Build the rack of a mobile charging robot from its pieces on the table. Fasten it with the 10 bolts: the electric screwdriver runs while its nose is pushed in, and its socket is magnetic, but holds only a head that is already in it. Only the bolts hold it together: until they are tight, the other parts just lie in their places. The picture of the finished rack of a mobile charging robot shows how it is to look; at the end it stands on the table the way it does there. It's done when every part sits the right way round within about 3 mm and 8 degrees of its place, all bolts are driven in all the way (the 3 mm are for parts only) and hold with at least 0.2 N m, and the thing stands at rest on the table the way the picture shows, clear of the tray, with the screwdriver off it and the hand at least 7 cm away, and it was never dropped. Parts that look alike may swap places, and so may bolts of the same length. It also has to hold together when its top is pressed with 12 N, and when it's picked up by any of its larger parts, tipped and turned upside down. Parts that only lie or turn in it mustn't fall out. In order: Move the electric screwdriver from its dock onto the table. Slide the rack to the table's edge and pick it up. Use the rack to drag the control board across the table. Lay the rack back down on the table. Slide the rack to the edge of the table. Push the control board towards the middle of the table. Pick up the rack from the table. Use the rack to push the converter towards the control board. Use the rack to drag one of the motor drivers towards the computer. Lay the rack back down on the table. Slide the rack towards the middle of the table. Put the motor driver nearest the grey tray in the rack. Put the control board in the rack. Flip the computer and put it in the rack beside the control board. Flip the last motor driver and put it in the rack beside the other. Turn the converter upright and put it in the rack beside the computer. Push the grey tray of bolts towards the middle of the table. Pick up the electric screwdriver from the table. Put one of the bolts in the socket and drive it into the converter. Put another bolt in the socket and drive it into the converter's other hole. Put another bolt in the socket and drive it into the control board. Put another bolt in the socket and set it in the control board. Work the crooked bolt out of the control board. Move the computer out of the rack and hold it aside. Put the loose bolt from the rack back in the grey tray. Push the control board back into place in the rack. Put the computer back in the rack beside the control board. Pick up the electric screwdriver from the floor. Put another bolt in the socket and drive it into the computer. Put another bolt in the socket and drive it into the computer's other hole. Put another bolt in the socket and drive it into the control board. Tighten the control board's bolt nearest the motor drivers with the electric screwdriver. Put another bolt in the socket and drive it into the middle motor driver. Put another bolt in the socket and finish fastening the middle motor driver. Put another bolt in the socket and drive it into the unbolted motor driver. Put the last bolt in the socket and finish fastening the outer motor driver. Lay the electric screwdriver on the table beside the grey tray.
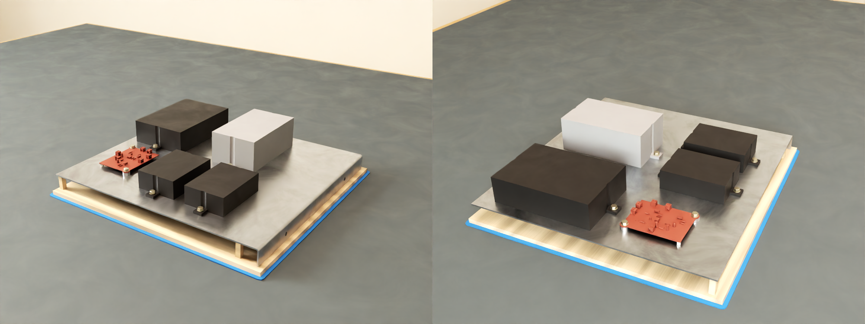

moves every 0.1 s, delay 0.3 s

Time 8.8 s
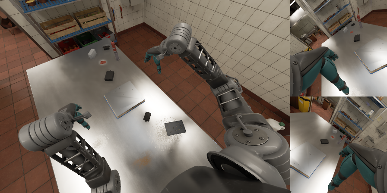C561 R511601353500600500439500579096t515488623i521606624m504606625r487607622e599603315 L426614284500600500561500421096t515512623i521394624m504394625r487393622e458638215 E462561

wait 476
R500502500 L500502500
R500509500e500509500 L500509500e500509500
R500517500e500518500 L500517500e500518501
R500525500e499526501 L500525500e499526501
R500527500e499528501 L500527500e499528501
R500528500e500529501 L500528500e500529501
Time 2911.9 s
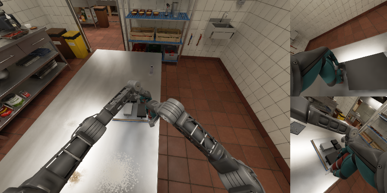C552 R504629312499600498455502589027t515524624i524565626m506566626r490543555e581618241 L496669364485599497405485473007t517468606i518437608m507456574r490460566e434613286 E514552

Ri498485495
hold
hold
hold
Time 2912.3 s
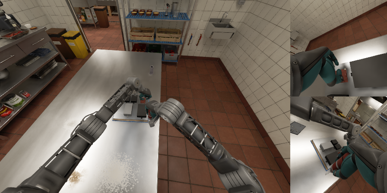C552 R504629312499600498455501589027t515524624i524565626m506566626r490543555e581618241 L496665366485599497405485473007t517468606i518437608m507456574r490460566e434611287 E514552

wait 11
Rt503531489
hold
hold
hold
hold
hold
hold
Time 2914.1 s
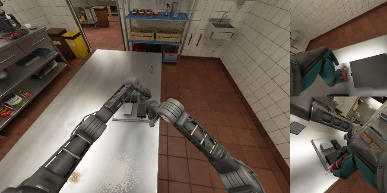C552 R504629312499600498455502589027t515524624i524565626m506566626r490543555e581618241 L496665366485599497405485473007t517468606i518437608m507456574r490460566e434611287 E514552

hold
hold
hold
hold
hold
hold
hold
hold
hold
hold
hold
hold
Rt503531489
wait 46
Lt500499500i500501500
L500494498
L498484495i500502500
L496473492t500498499i500502499
L495466490i500503498m500500497r500500498
L496467489t500498499i500502499r500500497
L497473491m500500497r500500497
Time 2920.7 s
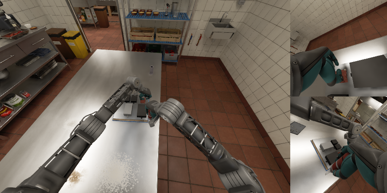C552 R504629312499600498455502589027t516524624i524565626m506566626r490543555e581618241 L496662365485599497405485473005t517468606i518438608m507456574r490460566e432611287 E514552

L498483494i500501500m500500497r500500497
Lt500499500r500499498
Li500501500r500499498
Lt500499500i500501500m500500499
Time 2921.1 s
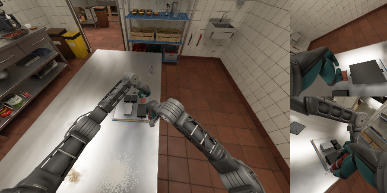C552 R504629312499600498455501589027t516524624i524565626m506566626r490543555e581618241 L494650361485599497405485473002t518465605i518441607m507456571r490460563e426612287 E514552

Lt500500501i500499501m500500502r500501505
Lr500501505
Lt500501501
Lm499500504
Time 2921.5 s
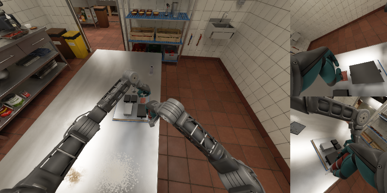C552 R504629312499600498455502589027t516524624i524565626m506566626r490543555e581618241 L493648361485599497405485473000t518465605i518442607m507456569r490459561e426612287 E514552

R501499500 Lr500500501
R502499500 B500500502
R504499499500501500500 Lm500500501 B500501503
R505499499 B500501505
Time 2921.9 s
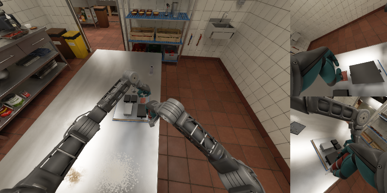C552 R504629312499600498455502589027t516524624i524565626m506566626r490543555e581618241 L493648361485599497405485473002t517465606i518440608m506457573r490460566e426612287 E514552

R507499499500502500500 B500501507
R509499499 B500502509
R512498499500502500500 B500502511
R513498498500502500500 B500503512
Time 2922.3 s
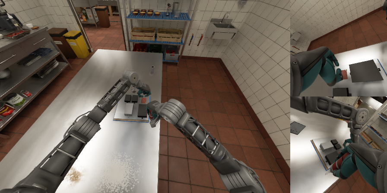C552 R505629312499600498455501590027t516524624i524565626m506566626r490543555e582618240 L493648361485599497405485472002t517466607i518440608m506457574r490460566e426612287 E514552

R514499497500503500500i497484494 B500503514
R516499497500503500500 B499503515
R517499497500504500500 B499503517
R519499495500504500500i497485495 B500503518
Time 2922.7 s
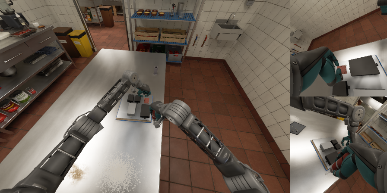C552 R516630314499600498458501591027t516524624i524565626m506566626r490543555e591619241 L499649363485599497405485472002t517466607i518440608m506457574r490460566e432613289 E514552

R521499496500504500500 B500504519
R521498495500504500500 B500504520
R522499493499504500500 B500504521
R523500493500505499500 B500504523
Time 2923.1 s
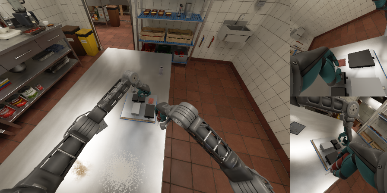C552 R520626310498600498461501592027t516524624i523565625m506566626r490543555e594615236 L495645361486599497406485471002t517466607i518440608m506457574r490460566e430609286 E514552

R524499493500505499500 B500505524
R524499492500505500500 B500505524
R524499491500505500500 B500505524
R525499489500505500500 B500505525
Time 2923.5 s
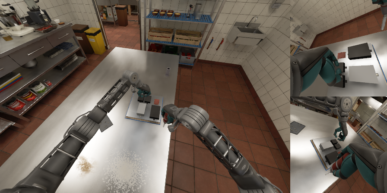C552 R529629306499600498468501595027t516524624i523565625m506566626r490543555e599619228 L495648359486599497405485471002t517466607i518440608m506457574r490460566e429612285 E514552

R526499489499505500500 B500505526
R525498489500505500500 B501505526
R524499489500505500500 B501506526
R525499488500505500500 B501506526
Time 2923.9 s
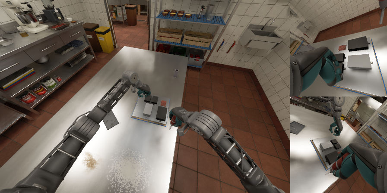C552 R538628304499600498474501597027t516524624i523565625m506566626r490543555e605618224 L494647362486599497406485471002t517466607i518440608m506457574r490460566e429611287 E514552

R524499487499505500500 B501505526
R524499486500505500500 B500505525
R524498487500505500500 B500505524
R522500485500505500500 B501505524
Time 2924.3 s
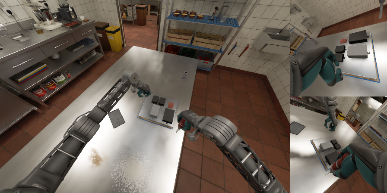C552 R551628300498600498482501598027t516524624i523565625m506566626r490543555e613616216 L495647363486599497405485471002t517466607i518440608m506457574r490460566e431611288 E514552

R521499487500505500500t502531490 B502504524
R520499487500505500500 B501504523
R520499487500504499500 B501504522
R517499486499504500500t502531489e512485479 B501504521
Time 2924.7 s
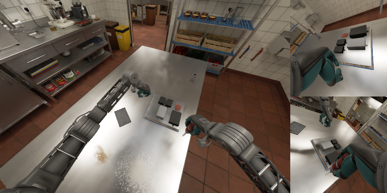C552 R559629297498600498488501599027t516524624i523565625m506566626r490543555e618614209 L494648364486599497406485470002t517466607i518440608m506457574r490460566e430612289 E514552

R517499488499504500500 B501504520
R516498489500504500500 B501504518
R514499488500503500500 B501503517
R513499489500503500500 B501503516
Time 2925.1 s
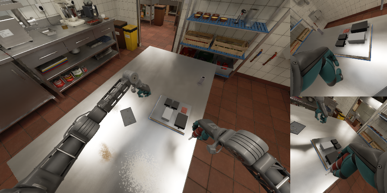C553 R568630287498600498496502600027t515524624i523565625m506566626r490543555e622610194 L496649361486599497405485472002t517466607i518440608m506457574r490460566e430612287 E514552

R512499490500503500500 B501503515
R510499492500503500500 B501503513
R509499493500502500500 B501502511
R507499493500502500500 B501501509
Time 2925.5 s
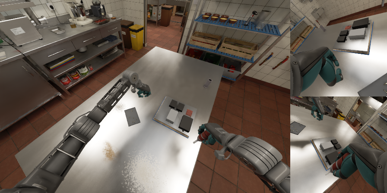C552 R576628285498600498499502600027t515524624i523565625m506566626r490543555e630603191 L498647363486599497406485470002t517466607i518440608m506457574r490460566e433611288 E514552

R507499494 B500501507
R505498496 B500501506
R503499497500501500500
B500501502
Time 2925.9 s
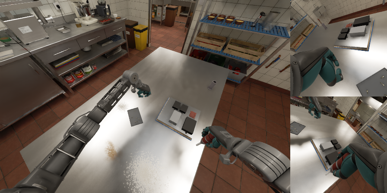C553 R578634278498600498502502600027t515524624i523565625m506566626r490543555e631603181 L497653359486599497406485470002t517466607i518440608m506457574r490460566e431617284 E514552

hold
hold
hold
hold
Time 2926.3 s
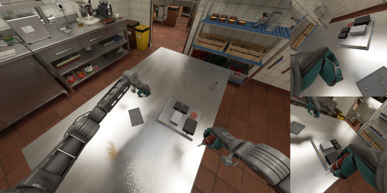C553 R580634277498600499504502600027t515524624i523565625m506566626r490543555e631601179 L497653359486599497406485471002t517466607i518440608m506457574r490460566e431617284 E514552

hold
hold
Ri499485495
hold
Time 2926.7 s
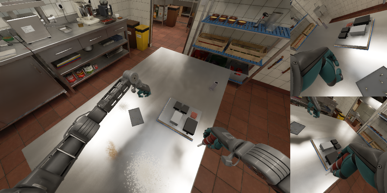C553 R580634277498600498504502600027t515524624i523565625m506566626r490543555e631601179 L497653359485599497406485471002t517466607i518440608m506457574r490460566e431617284 E514552

hold
hold
hold
hold
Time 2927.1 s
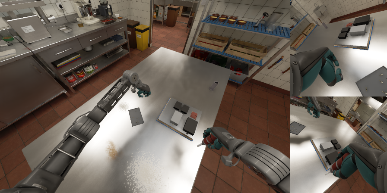C553 R580634277498600498504502600027t515524624i525565625m506566626r490543555e632601179 L497653359485599497406485471002t517466607i518440608m506457574r490460566e431617284 E514552

hold
E493503
E475511
R500499500 L500500500 E453521
E443526
E454521
hold
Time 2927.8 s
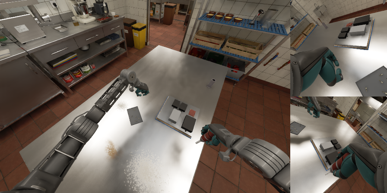C553 R578634279498600498501502600027t515524624i525565625m507566626r490543555e633600183 L494653359486599496406485468002t517466607i518440608m506457574r490460566e430617282 E512554

hold
hold
Rt503531489
Ri497485495
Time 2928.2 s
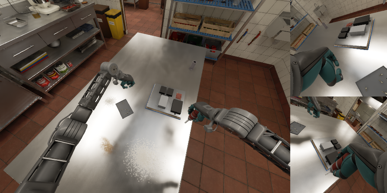C558 R566626299498600498482502598027t515524624i525565625m507566626r490543555e638592215 L468645362487599494414485451002t517466607i518440608m506457574r490460566e420609274 E501558

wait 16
Rt504531489
hold
hold
Rt503531489
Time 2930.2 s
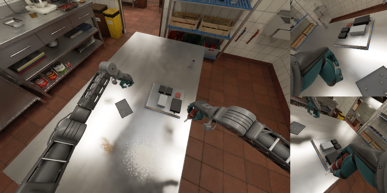C558 R565626300498600498481502598027t515524624i524565625m506566626r490543555e638592217 L466645361487599493415485450002t517466607i518440608m506457574r490460566e419609273 E501559

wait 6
Rt502531489
hold
hold
hold
hold
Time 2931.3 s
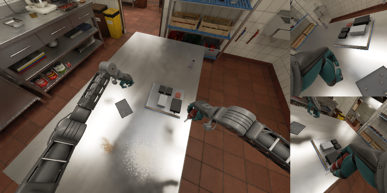C558 R565626300498600498481502598027t516524624i524565625m506566626r490543555e638592217 L466645361487599493415485450002t517466607i518440608m506457574r490460566e419609273 E501559

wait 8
R501499503 L500500499500499500500
R502499514 L500501497501496498500
R503499527 L500502495503493496500
R503496540 L499503493504489495500
R505492549i497485495 L500503490505486493500
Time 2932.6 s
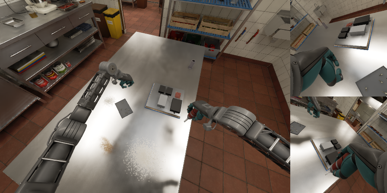C558 R565626301498600498481502598027t516524624i524565625m506566626r490543555e638592217 L466645361487599493415485449002t517466607i518440608m506457574r490460566e419609273 E501559

R506492553 L501504489505484492500
R506494553 L501505488506484492500
R506497552 L500505488506484492500
R506499552 L499504488506484492500
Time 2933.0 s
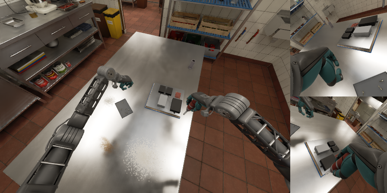C558 R567625316498600498481502598027t516524624i524565625m506566626r490543555e632602228 L466646358494600497423494437002t517466607i518440608m506457574r490460566e414615267 E501559

R505502550 L499504489505484492500
R504506544 L500504489505484492500
R503515531 L500505489506484492500
R502522518 L499505488506484492500
